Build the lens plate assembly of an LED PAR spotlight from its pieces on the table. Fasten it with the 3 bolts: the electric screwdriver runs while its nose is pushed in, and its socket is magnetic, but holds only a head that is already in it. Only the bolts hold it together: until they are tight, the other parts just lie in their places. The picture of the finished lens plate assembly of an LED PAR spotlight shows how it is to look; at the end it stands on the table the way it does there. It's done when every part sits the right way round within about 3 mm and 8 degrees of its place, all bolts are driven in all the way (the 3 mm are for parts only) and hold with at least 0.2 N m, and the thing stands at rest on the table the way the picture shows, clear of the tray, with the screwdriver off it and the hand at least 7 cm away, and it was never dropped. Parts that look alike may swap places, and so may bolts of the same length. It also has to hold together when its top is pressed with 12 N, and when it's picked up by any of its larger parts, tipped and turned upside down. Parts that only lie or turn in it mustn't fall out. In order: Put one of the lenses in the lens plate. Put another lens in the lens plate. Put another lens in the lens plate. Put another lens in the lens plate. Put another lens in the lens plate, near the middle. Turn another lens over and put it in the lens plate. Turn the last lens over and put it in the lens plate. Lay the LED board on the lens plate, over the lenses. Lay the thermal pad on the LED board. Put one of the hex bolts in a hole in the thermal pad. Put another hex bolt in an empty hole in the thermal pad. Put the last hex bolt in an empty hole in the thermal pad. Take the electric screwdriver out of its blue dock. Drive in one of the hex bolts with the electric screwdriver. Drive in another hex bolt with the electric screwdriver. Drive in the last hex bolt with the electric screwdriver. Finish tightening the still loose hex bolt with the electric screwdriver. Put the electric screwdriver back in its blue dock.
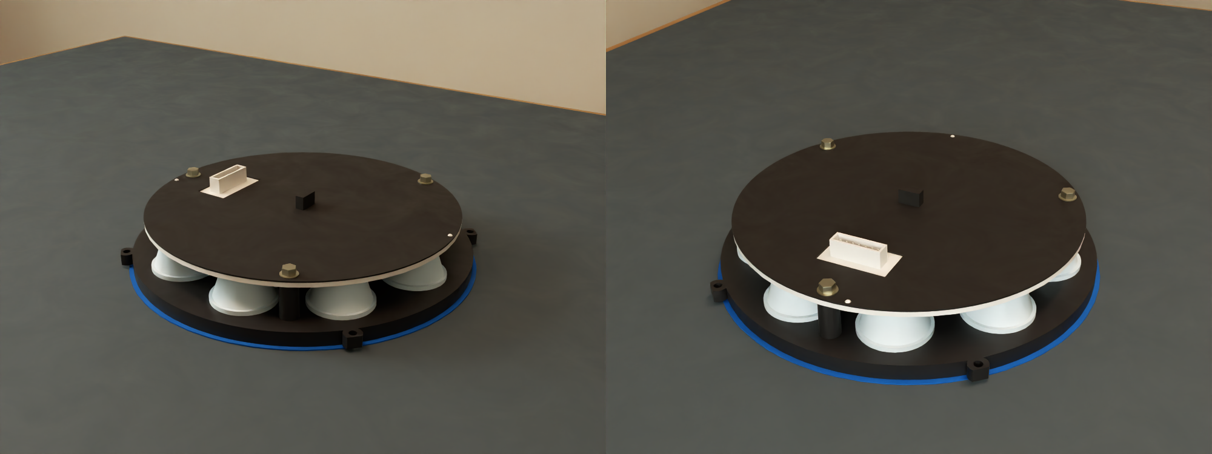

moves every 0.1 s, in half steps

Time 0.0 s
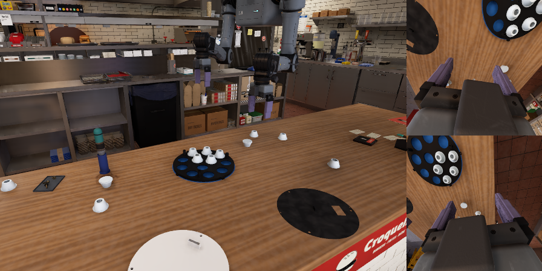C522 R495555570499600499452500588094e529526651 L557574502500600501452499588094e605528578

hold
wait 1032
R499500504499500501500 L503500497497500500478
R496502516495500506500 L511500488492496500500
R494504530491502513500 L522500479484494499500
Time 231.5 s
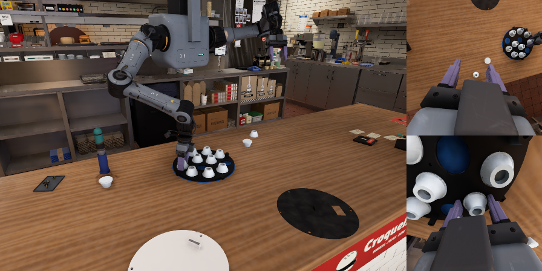C522 R473639504493600504479502402060e412540500 L596526586503586449400499492062e595486691

hold
R493512493503502500500
R493512493501502499500
hold
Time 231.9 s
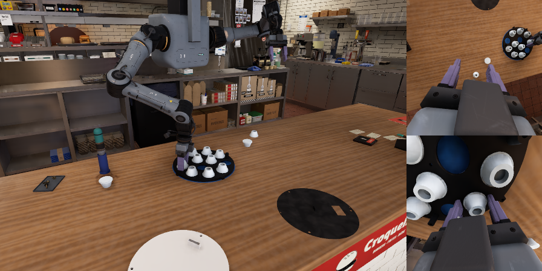C522 R473639504495600503479502402061e410540500 L596526586503586449400499492062e595486691

hold
R493512493500500500500
hold
hold
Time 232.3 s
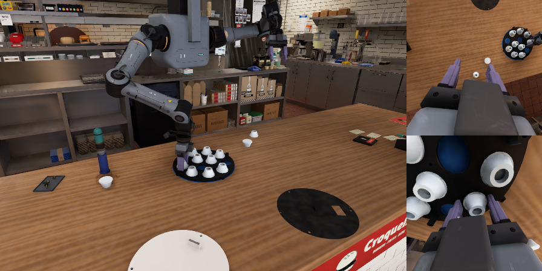C522 R473639504496600502480502402061e410540500 L596526586503586449400499492062e595486691

R491512492501502501500
R493512493500502500500
hold
R493512493500502500500
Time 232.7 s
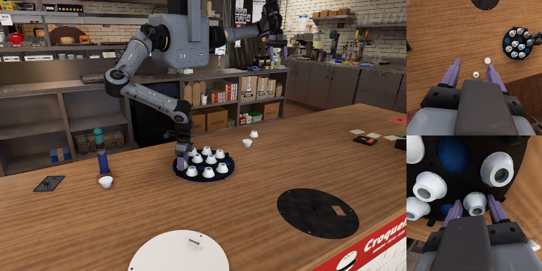C522 R473639504497600502480501402061e409540500 L596526586503586449400499492062e595486691

hold
hold
R493510493501502501500
R493510493500502500500
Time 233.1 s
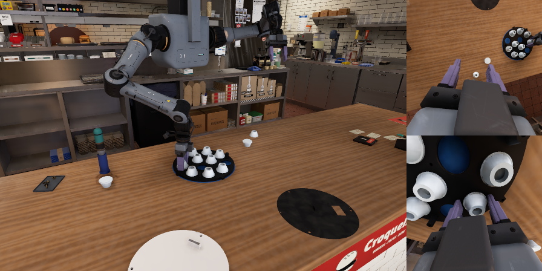C522 R473639504498600501479501402061e408540500 L596526586503586449400499492062e595486691

hold
hold
R493508493500500500500
hold
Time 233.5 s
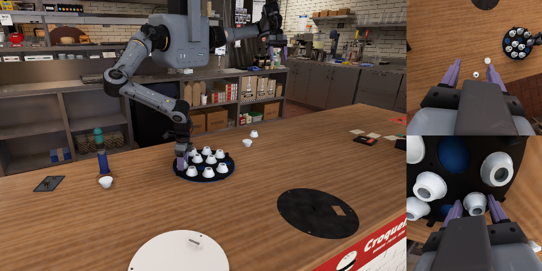C522 R473639504499600501480501402061e407539500 L596526586503586449400499492062e595486691

R493510493500502500500
hold
hold
R494508497500500500500
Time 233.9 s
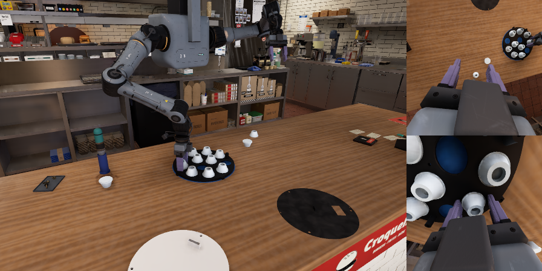C522 R473639503500600500479500402061e406539500 L596526586503586449400499492062e595486691

hold
R496508499500500500500
R496508502500502500476
hold
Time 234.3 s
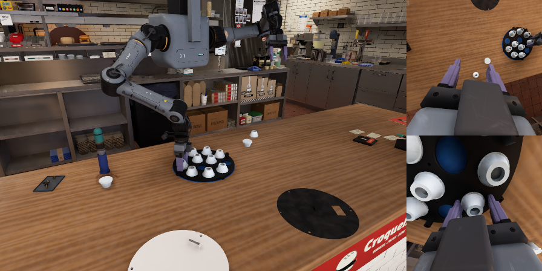C522 R473639503502600500479500402062e405539501 L596526586503586449400499492062e595486691

hold
R496508502
hold
hold
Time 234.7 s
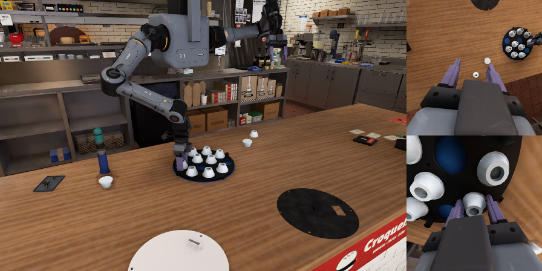C522 R473639503502600500479500402054e405539501 L596526586503586449400499492062e595486691

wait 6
R496504502
R496498502
R496490502
R500484500
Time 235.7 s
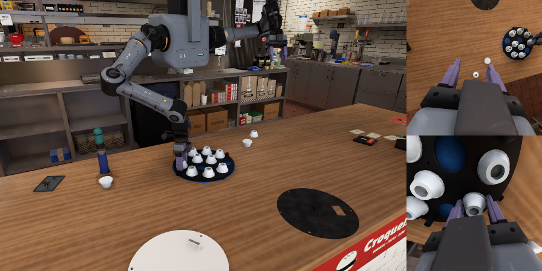C522 R472639503501600500479500402053e405538500 L596526586503586449400499492062e595486691

R503486497
hold
R500498500
hold
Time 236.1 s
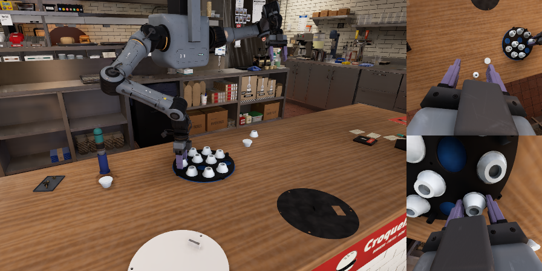C522 R473637503501600500479500402053e405538500 L596526586503586449400499492062e595486691

hold
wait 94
R500502500
R500504500
R500504500
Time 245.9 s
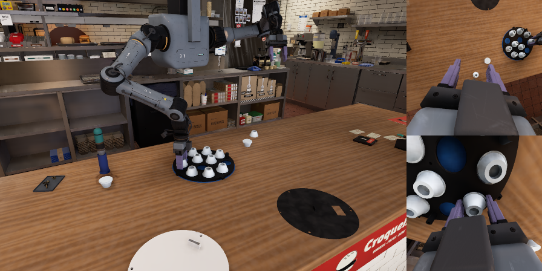C522 R473637503501600500478500402053e405538500 L596526586503586449400499492062e595486691

R500502500
R500502500
R500504500499498499500
hold
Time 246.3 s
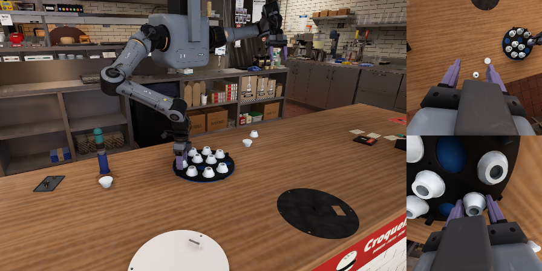C522 R473638503501600499479500402053e405538500 L596526586503586449400499492062e595486691

R499502499
hold
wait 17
R503502500
R503504500
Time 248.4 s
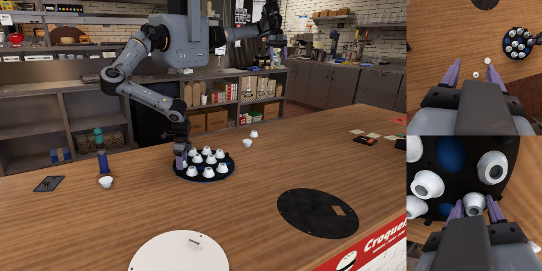C522 R473639503502600499479500402053e405538500 L596526586503586449400499492062e595486691

R500504500
hold
R499502499
R500502500
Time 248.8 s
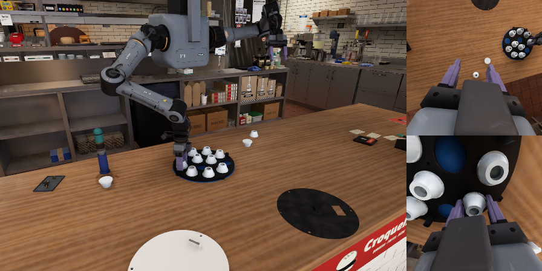C522 R473639503502600499479500402053e405539501 L596526586503586449400499492062e595486691

hold
R499500501
R497500503
hold
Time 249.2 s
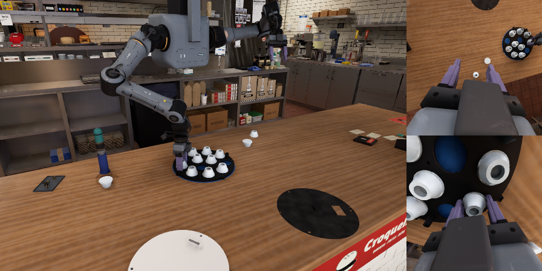C522 R472639503502600499479500402053e405539501 L596526586503586449400499492062e595486691

hold
hold
R499502501500500500514
R499502501500500500509
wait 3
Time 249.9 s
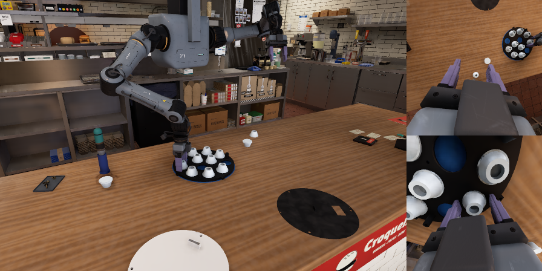C522 R472639503502600500479500402067e404539501 L596526586503586449400499492062e595486691

hold
hold
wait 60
R501498499 L500502500500500500510
R500484497 L496518504503502500500
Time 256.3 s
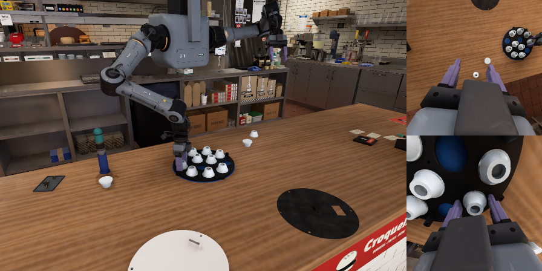C522 R472639503502600500479500402062e404539501 L596527586503586450400499493062e595486691

R500462497 L492540509507506498500
R498438496e494468486 L485564513510510498500
R497420494500502500500 L480584519513514498500
R483420474501508501500 L477596522515514498500
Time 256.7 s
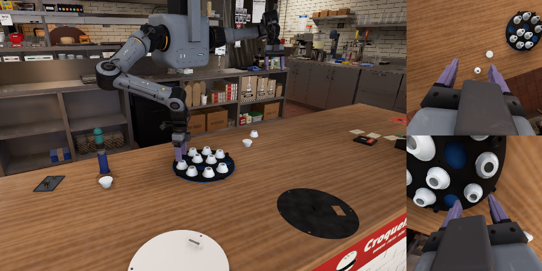C522 R472624502502600499478500402062e402532498 L593542589500590457400501501072e595489691

R470432453501516501500 L477598522517514496500
R459446438500522500500 L478598521515516498500
R456458433500524500500 L480596522515516498500
R457468437500522500500 L478596524515514495500e508514483
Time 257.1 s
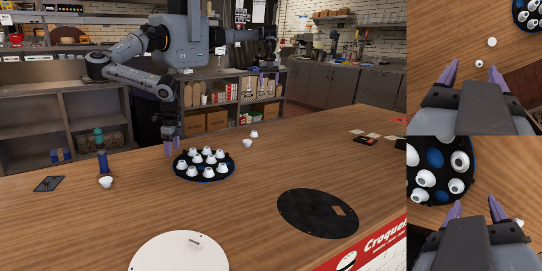C522 R463613488502600499462500407062e394523498 L588564594498595468401502513072e597494689

R462472444500518500500 L478596524515514495500
R471480457501514501500 L478596524515516498500
R482486473500510500500 L477598525515516498500
R492494488 L478598524515514498500
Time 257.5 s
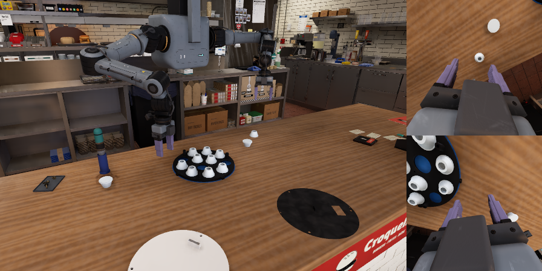C522 R458609481502600499454500411062e390519499 L584583599497598479403502523072e599499683

L478598524515514498500
L480598522517514496500e511528456
L481598524515514495500
L482598519514516497500
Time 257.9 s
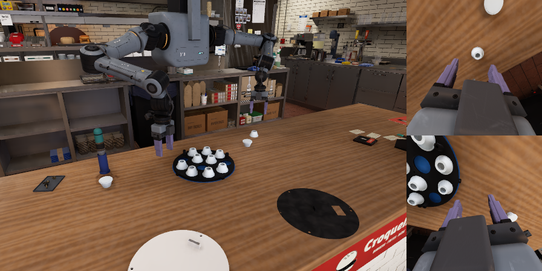C522 R457609480502600499454500411062e390517499 L579608604498600492406501535072e601506674

R499502501 L482598519515516498500e506542443
L486586512511510497500
L492574506506506497500
L496556504
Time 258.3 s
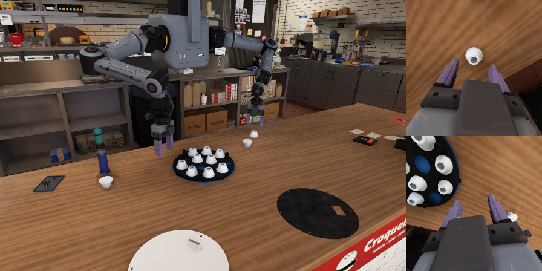C522 R457609480502600499454500411062e389518499 L576626607499600500409499542072e602515664

L499540504
L500520503
L500506500
hold
hold
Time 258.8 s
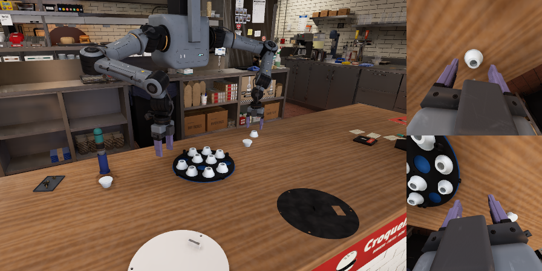C522 R457609480502600499454500411062e389518499 L576630607499600500409500542072e601518663

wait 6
L500502500
L501516501
L501530501
L501542501
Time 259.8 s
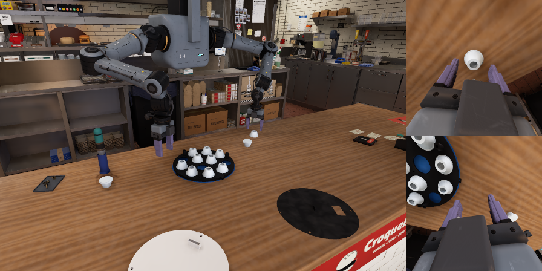C522 R457609480502600499454500411062e389518499 L576633607499600500409500542072e601519662

L502544504e495518485
L503532503
L501518501500500500500
L499512501
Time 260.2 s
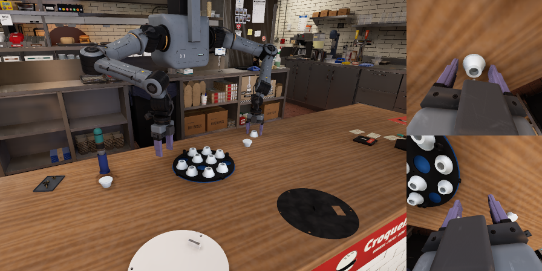C522 R457609480502600499454500411062e389518499 L577640608499600500409499542072e600522660

L499508499
L499508499
L500508500
hold
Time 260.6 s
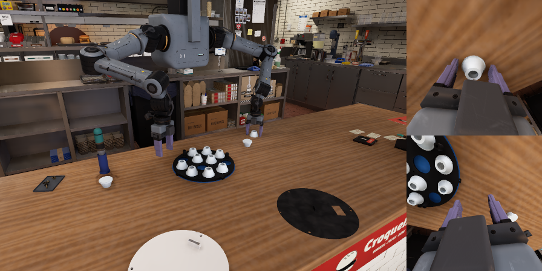C522 R457609480502600499454500411062e390518499 L577642607499600500409499542072e600524659

hold
L500500500500500500466
hold
hold
hold
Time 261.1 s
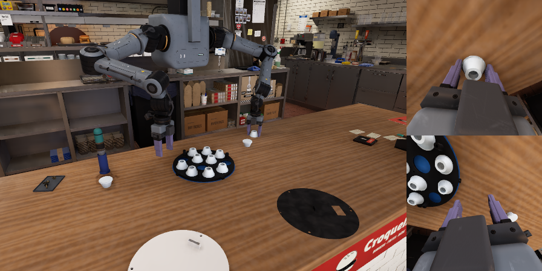C522 R457609480502600499454500411062e389518499 L577642608499600500409499542054e600524659

hold
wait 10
R504500496500504500500 L500494500
R514500488500510500500 L500480500
R529500477501518499500 L503462500
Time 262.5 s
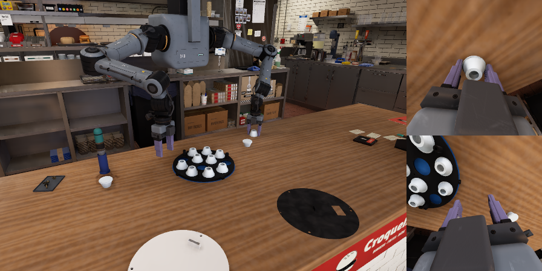C522 R458609479502600499451500413062e391519498 L576640608499600500409499542054e600523660

R545500465500526497500e540506483 L503440500
R553500459498532496500 L501428501
R556500456498536496500e551500479 L501432501
R555502458500536497500 L500448500
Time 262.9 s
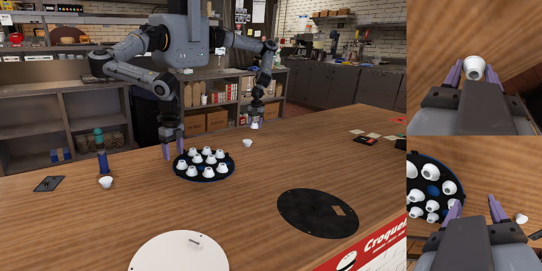C522 R467609472504600499435501424062e401520495 L577628608499600500409500542054e601516665

R556500456500536497500e556496480 L499464499
R555500458500536497500 L499478499
R549498458498532496500 L500490500
R539500466498526496500
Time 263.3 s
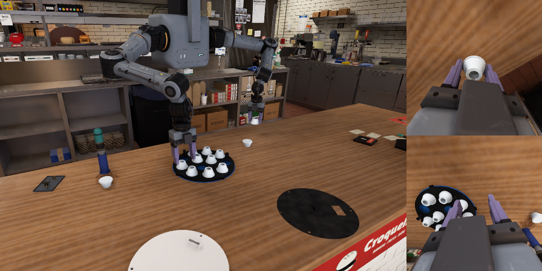C522 R481609461506600497415504447062e413521491 L577621608499600500409499542054e602513666

R529500475500518497500
R518500484500512500500
hold
hold
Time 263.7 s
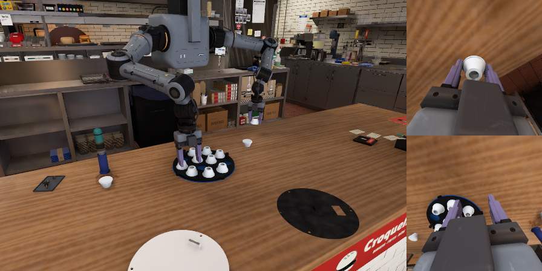C522 R485609457506600497410504456062e418522491 L577621608499600500409499542054e602513666

hold
R500500500
hold
B500500497
B500500487
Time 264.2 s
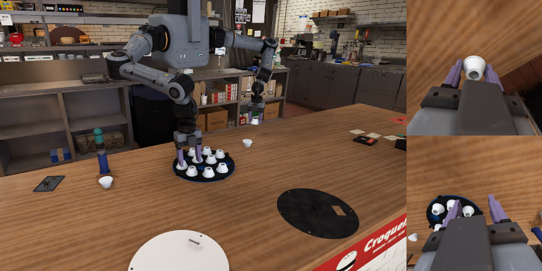C522 R484609457506600496410504456062e417522491 L577621607499600500409499542054e602513665

B500500472
B500500458
B499500447
B499500438
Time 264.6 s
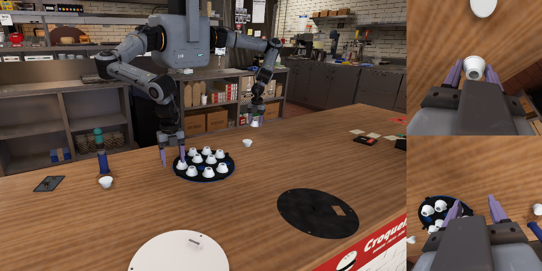C522 R465609456506600496406504467062e402522498 L574621595499600500415499553054e606513649

B499500431
B499500428
B499500428
L499500501 B499499431
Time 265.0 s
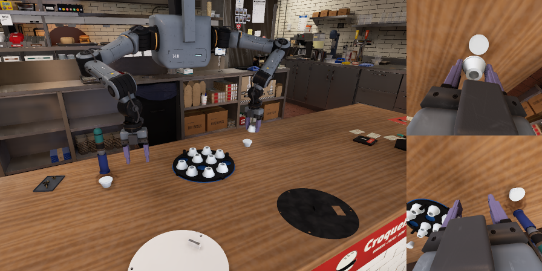C522 R429609461505600494401504488062e377522515 L566621573499600500428499570054e608513619

B499499436
B500500444
B500500455
B500500468
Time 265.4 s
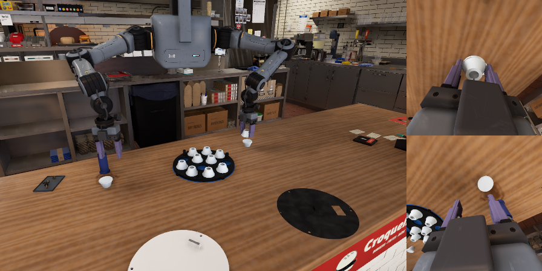C522 R402609470504600494400504505062e359522532 L555621556499600500441499581054e606514595

B499500482
hold
hold
hold
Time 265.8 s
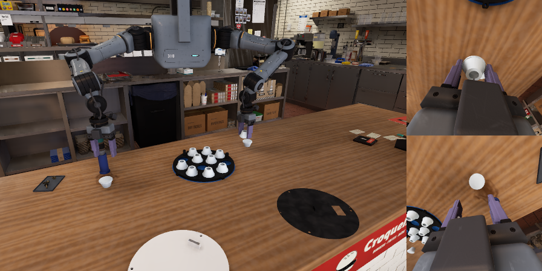C522 R397609472504600494400504508062e357522536 L553621554499600500444499583054e605513591

hold
hold
hold
hold
hold
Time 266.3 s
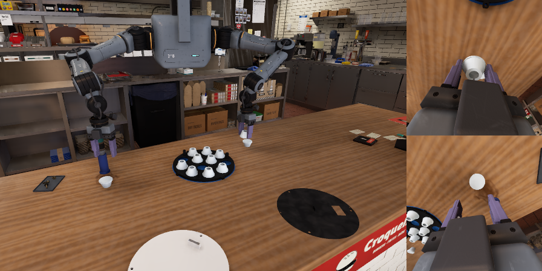C522 R397609472504600494400504508062e357522535 L553621554499600500444499583054e605513591

hold
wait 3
L493500493500498500500
L478500480500492500500
L459500462500484500500
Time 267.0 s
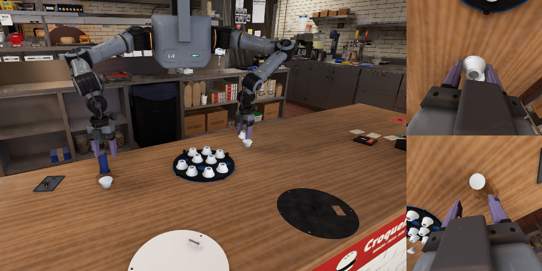C522 R397610472504600494400504508062e357522535 L550621551499600500440499580054e603514588

L440502448500478500500
L429502438500476500500
L425500434500474500500
L423496433500472500500e434512427
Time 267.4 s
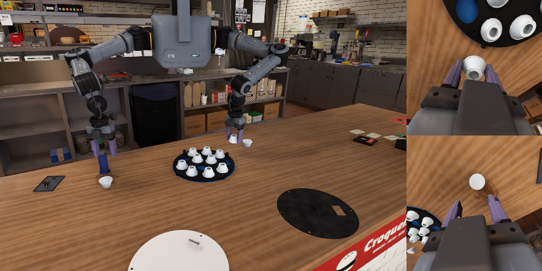C522 R397609472503600494400504508062e357522535 L534621537499600501426499567054e592518573

L423496433500474500500
L423496433500474500500
L423500436500474500500
L423500436499474499500
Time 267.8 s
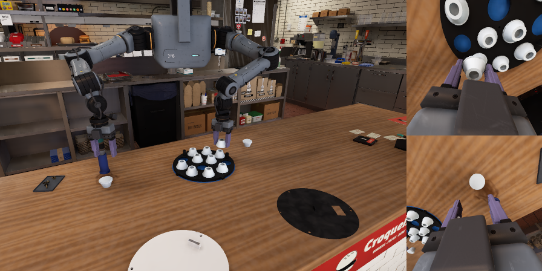C522 R397609472503600494400504508062e357522535 L518621523499600501414499551054e576522559

L425498434497472500500e419506453
L426498435499472501500
L428500434500472500500
L435514444500476500500
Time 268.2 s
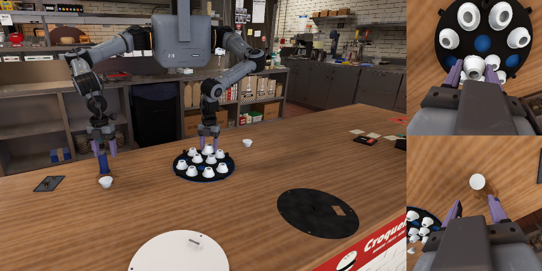C522 R397609472504600494400504508062e357522535 L503621510499600501406499534054e557524550

L448530456497482500500
L467538470497490500500
L487536488500496500500
L497524497
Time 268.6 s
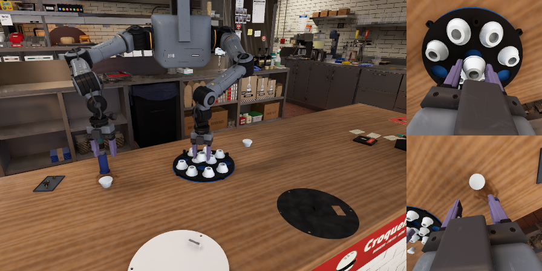C522 R397609472503600494400504508062e357522535 L495629503499600500403499525054e545528547

hold
L501502501
hold
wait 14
L500502500
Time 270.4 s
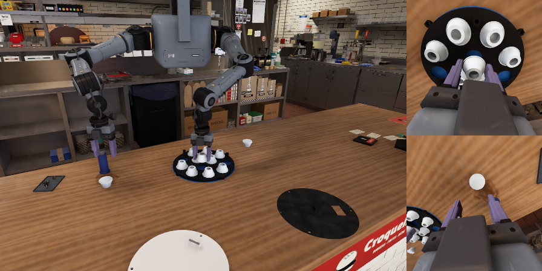C522 R397609472504600494400504508062e357522535 L495629503499600500403499525054e544529548

L501512499496500502500
L501522499490500502500
L503528500487500502500
L500530500489500503500
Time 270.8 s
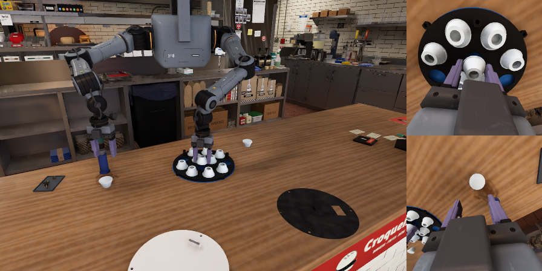C522 R397609472504600494400504508062e357522535 L496634503498600494403499525054e547531549

L499526499492500503500
L500516497493500502500
L500510500
L501508501
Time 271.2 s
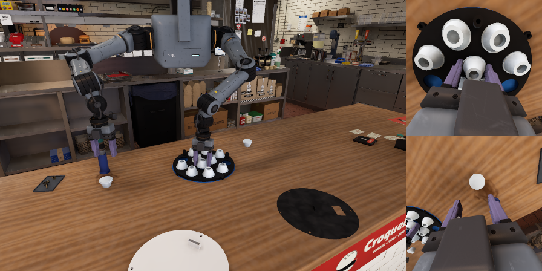C522 R397609472504600494400504508062e357522535 L496638503496599489403499525054e549534551

L499506501e500498497
L499504501
L501502501
L502502504
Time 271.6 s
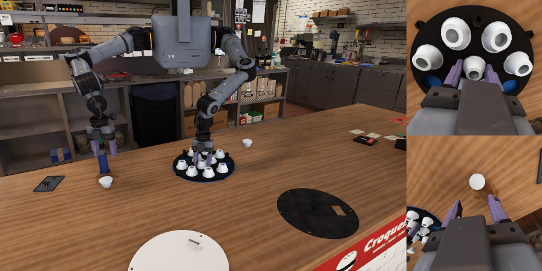C522 R397609472504600494400504508062e357522536 L496639503496599490403499525054e548534550

L502502504503500500500
L502502504
L502502504504500498500
L500502503507500498500
